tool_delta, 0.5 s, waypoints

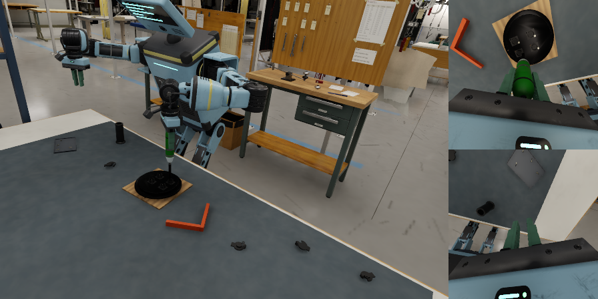R -666 419 1349, 1 100 0, -99 1 14, 16. L -161 501 959, 0 100 0, -40 0 92, 33. Base. Camera 1466, 4 47 88, 100 -10 0

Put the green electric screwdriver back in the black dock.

R500500500 L499499493499500496468
